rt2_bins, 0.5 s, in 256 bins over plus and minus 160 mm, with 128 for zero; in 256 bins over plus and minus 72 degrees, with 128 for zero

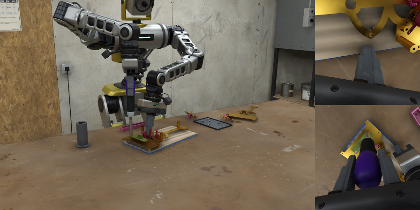R 505 -246 199, 1 -2 -100, -94 33 -2, 34. L 455 -147 19, 7 -20 -98, -1 -98 20, 0. Base. Camera 1568 -702 450, -85 46 -25, 47 88 -1

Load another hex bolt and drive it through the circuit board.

0 128 128 128 128 128 128 255 128 128 128 128 128 128 255 128 128 128
